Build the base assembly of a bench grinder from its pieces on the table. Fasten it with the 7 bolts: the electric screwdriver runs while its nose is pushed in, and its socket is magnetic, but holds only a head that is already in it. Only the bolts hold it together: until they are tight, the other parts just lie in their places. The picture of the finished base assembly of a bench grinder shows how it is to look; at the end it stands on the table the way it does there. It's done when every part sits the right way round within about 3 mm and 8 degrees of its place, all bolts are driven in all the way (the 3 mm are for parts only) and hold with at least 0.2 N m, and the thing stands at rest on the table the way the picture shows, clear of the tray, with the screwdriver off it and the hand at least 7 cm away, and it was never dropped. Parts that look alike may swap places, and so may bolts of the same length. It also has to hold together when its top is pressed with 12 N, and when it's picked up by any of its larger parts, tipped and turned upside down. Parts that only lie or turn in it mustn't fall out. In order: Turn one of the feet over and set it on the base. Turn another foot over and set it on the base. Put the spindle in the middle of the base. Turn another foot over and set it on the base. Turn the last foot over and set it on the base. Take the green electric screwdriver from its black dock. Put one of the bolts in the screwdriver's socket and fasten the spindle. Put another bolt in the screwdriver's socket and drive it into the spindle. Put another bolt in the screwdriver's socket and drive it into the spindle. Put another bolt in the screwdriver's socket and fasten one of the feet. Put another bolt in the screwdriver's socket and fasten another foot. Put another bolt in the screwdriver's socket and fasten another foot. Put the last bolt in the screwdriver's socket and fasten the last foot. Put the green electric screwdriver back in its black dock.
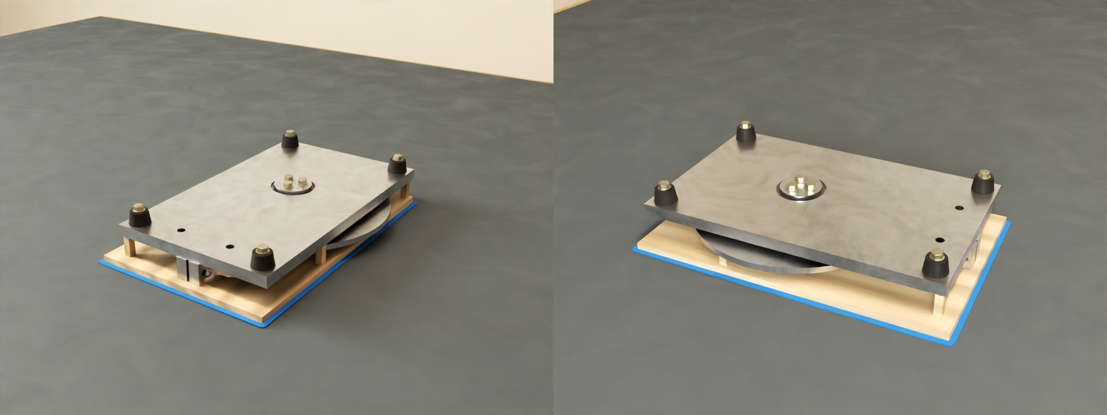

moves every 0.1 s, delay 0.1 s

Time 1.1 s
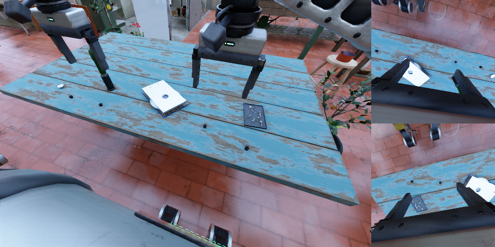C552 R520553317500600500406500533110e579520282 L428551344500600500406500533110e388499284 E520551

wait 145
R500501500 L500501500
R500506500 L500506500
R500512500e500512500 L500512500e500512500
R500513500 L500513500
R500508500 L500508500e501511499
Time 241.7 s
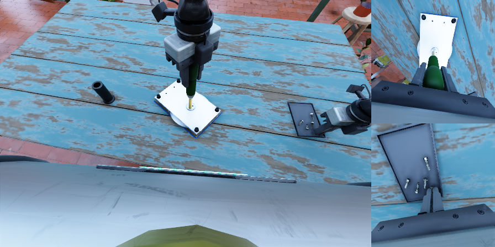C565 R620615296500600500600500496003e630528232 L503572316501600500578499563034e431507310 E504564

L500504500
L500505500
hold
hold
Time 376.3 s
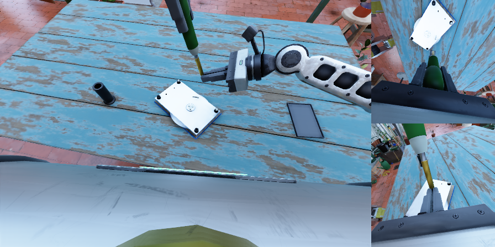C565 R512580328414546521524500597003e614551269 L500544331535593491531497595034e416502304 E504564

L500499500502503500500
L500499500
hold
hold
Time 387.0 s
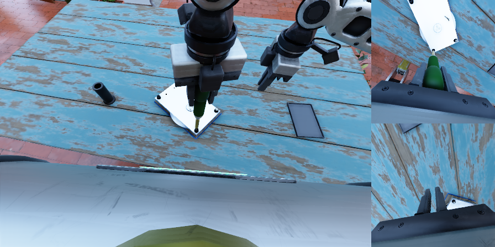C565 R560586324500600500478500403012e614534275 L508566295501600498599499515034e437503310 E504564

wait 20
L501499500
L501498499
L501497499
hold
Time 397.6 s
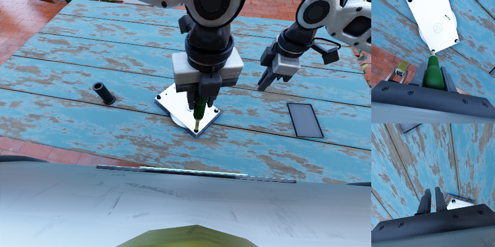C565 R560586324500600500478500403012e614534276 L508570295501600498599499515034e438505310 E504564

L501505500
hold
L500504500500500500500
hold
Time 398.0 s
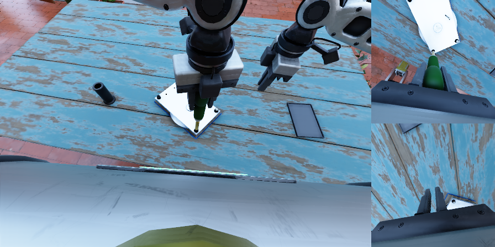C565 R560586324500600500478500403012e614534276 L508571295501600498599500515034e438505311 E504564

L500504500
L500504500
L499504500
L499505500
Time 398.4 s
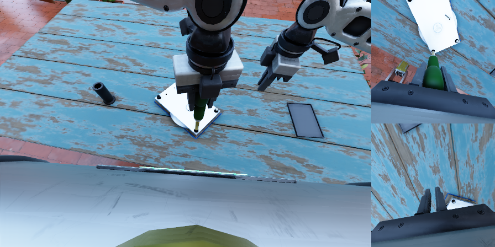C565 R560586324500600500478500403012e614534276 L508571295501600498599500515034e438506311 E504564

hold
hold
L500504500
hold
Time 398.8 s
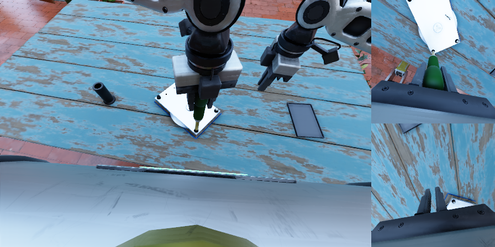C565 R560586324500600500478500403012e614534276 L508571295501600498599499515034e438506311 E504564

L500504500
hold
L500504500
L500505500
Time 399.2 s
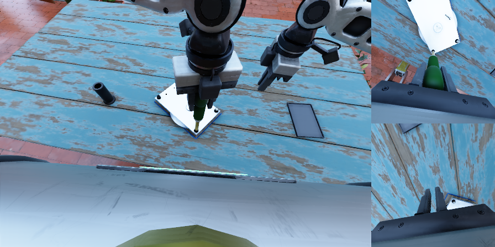C565 R560586324500600500478500403012e614534276 L508572295501600499599499515034e438506311 E504564

hold
hold
L499505500
hold
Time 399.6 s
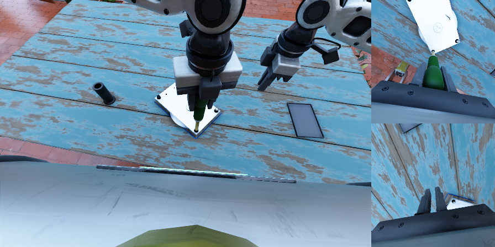C565 R560586324500600500478500403012e614534276 L508572295501600499599499515034e438506311 E504564

L499505500
hold
hold
L500505500
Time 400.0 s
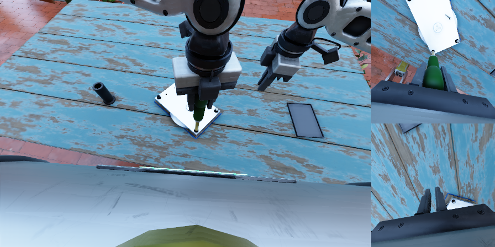C565 R560586324500600500478500403012e614534276 L508572295501600499599499515034e438506311 E504564

hold
L500506500
hold
hold
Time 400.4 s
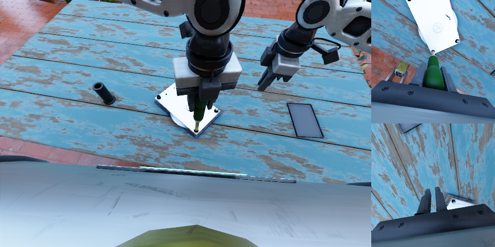C565 R560586324500600500478500403012e614534276 L508572295501600499599499515034e438506311 E504564

hold
hold
hold
hold
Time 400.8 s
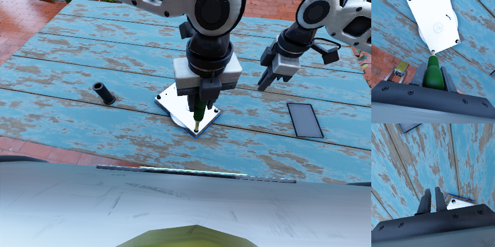C565 R560586324500600500478500403012e614534276 L508572295501600499599500516034e438506311 E504564

hold
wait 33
L499502500
L499498500
R497500500 L500487500
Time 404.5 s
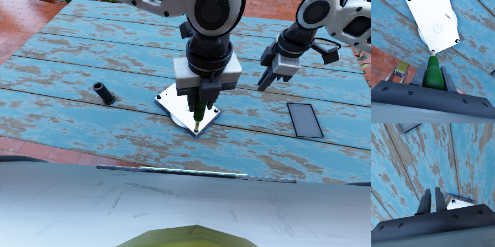C565 R560586324500600500478500403012e614534276 L508572295501600499599499515034e438506311 E504564

R493500501 L499475500500501499500
R483500503 L492465507499502497500
R473501504 L482463518499503495500
R461502505 L474468526499503494500e459495490
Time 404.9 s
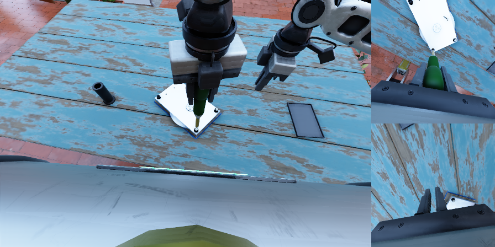C565 R556586324499600500478500403012e612535278 L507563296503600498599498514034e434503309 E504564

R454503505 L471474529499504494500
R451504505 L470478531499504493500
R450506505 L470481533499504493500
R450507506 L468483533499505493500
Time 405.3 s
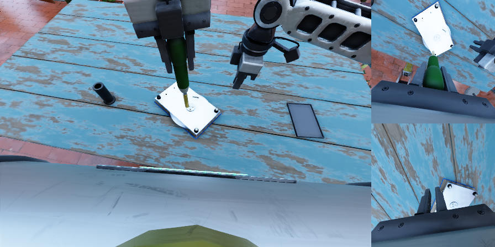C565 R538588326500600500478500403012e600537289 L495551308513599496599488508034e416504305 E504564

R452508506 L467484531499505492500e469508485
R453512506 L466486531499504492500
R454516506 L467488533500504493500
R467522504e470508508 L467492533500504494500
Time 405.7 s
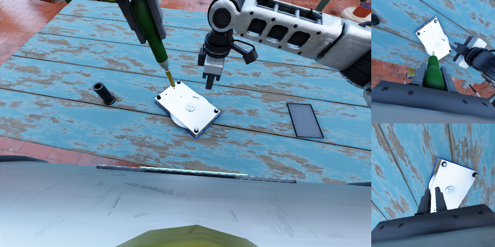C565 R517592329500600500478500403012e582541299 L480544322524597493597476502034e403508298 E504564

R484527502 L466493532500503494500
R496523500 L469494528500503495500
R500514500 L473496525500502497500
R501506501 L482497517500501498500
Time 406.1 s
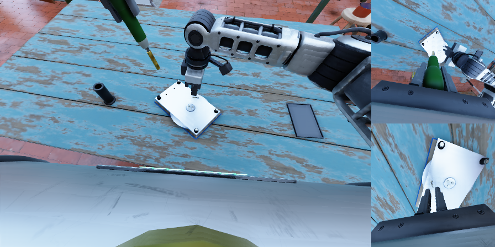C565 R507602330500600500478500403012e573545300 L466541335532594491595468497034e397512295 E504564

L490498509
L496498503
hold
L500499500
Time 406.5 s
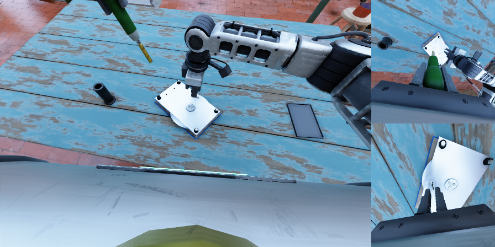C565 R508603330500600500478500403012e573546300 L460541340533594490594466496034e397513295 E504564

hold
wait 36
R500501500
R500503500
R500504500
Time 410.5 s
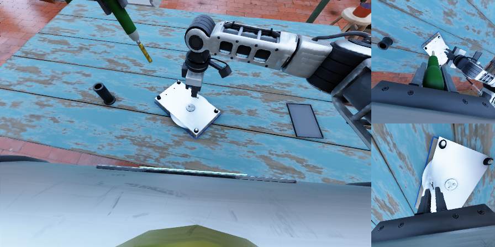C565 R508604330500600500478500403012e573546300 L460541340533594491594466496034e397513295 E504564

R501505500
R501505500
R501505500500499500500
R500505500
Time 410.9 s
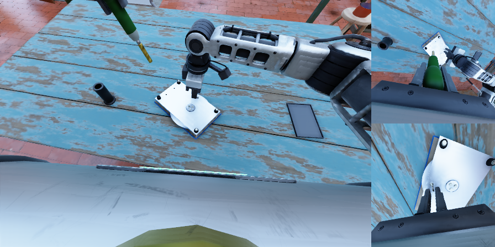C565 R508606330500600500478500402012e573547300 L460541340533594491594466496034e397513295 E504564

R500505500
R500504500
R500504500
R500504500
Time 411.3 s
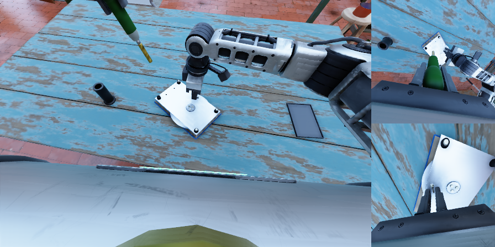C565 R508608330500600500479500402012e573548299 L460541340533594491594466496034e397513295 E504564

R500504500
R500504500
R500503500
R500503500
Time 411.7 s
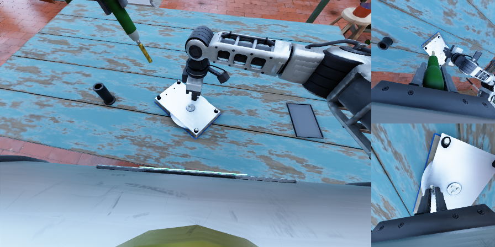C565 R508610330500600500479500402012e573549299 L460541340533594491594466496034e397513295 E504564

R500504500
R500500500
hold
hold
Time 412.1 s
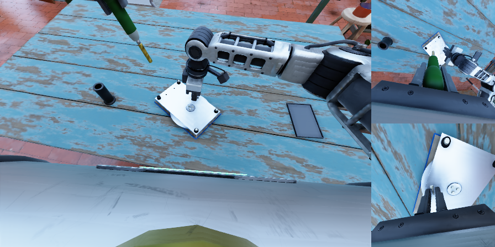C565 R508610330500600500479500402012e573549299 L460541340533594491594466496034e397512295 E504564

hold
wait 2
R500500500500500500488
hold
hold
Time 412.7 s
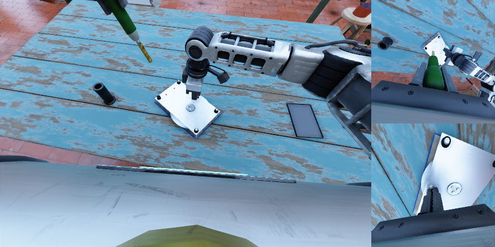C565 R508610330500600500479500402003e573549299 L460541340533594491594466496034e397513295 E504564

hold
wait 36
R500498500
R500495500
R499488500501506502500
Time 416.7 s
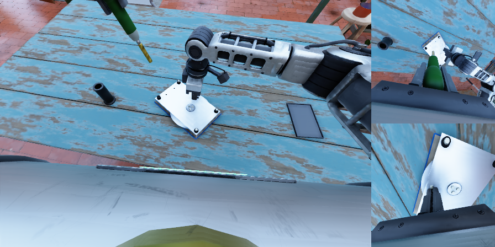C565 R508609330500600500479500402003e573549299 L460541340533594491594466496034e397513295 E504564

R498480500501515505500
R498477500500526509500
R499477500499535512500
R500480499498539514500
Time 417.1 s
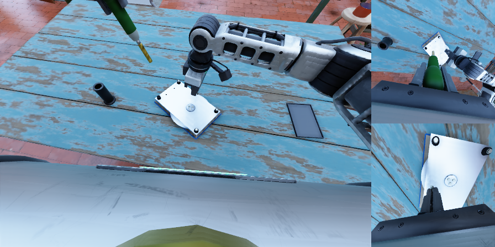C565 R507602330492600502458498409003e577548298 L460541340533594491594466496034e397513295 E504564

R502481499496540515500
R504483499494540516500e525507486
R505485499492539517500
R505486498489538517500
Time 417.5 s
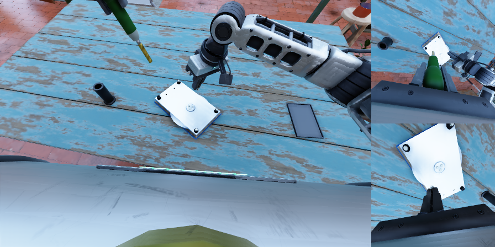C565 R508592330470595507413476456003e589551292 L460541340533594491594466496034e397512295 E504564

R505486498488538517500
R505487498486537518500
R506488498484536519500
R507488498482534519500 L502499499
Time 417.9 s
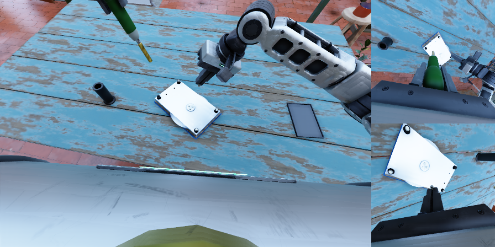C565 R510587329454588511412453507003e595555285 L460540340533594491594466496034e397512295 E504564

R508488497480533519500e518506479 L506498499
R509488497479532519500 L515496496
R510488497477531520500 L527494493
R511490496475529521500 L538493492
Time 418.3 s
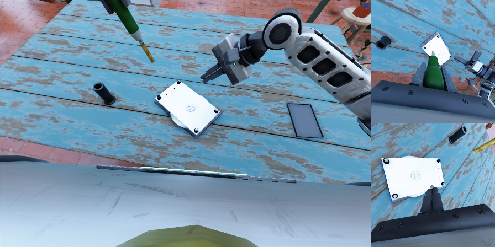C565 R514582328437576515445442560003e603559276 L463540340533594490594466496034e398512296 E504564

R512491496474527521500 L547492491e525491515
R509494496473526521500 L551491490
R504497497472524521500 L551492488
R494502500473521519500 L545498488500500499500e527493512
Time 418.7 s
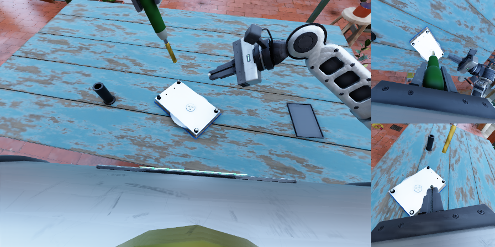C565 R518578327422560519494464593003e609562265 L483537336533594490594466496034e408509302 E504564

R485506504477516517500 L535505490
R483507504485510511500 L522508493
R488506503493505505500 L510508496
R494503501499501501500 L503505498
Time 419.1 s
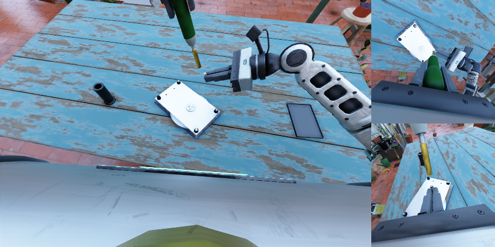C565 R513580328414546521523500597003e607568262 L499539331534594490594466496034e418508306 E504564

hold
hold
hold
hold
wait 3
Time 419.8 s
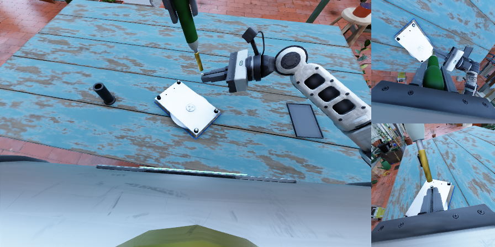C565 R512581328414546521524500597003e606568262 L499540331534594490594466496034e418509306 E504564

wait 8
L500500500
L500502500
L501504499
L501506499
L502507500
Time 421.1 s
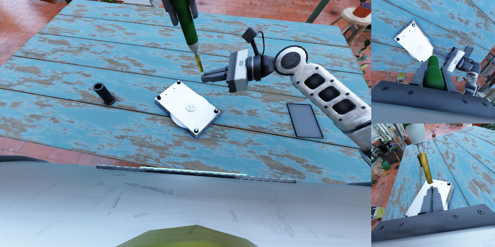C565 R512581328414546521524500597003e606568262 L499542331534594490594466496034e418509307 E504564

L502506500
L502504499499497500500
L501503499496488501500
L500503499492479502500e498495498
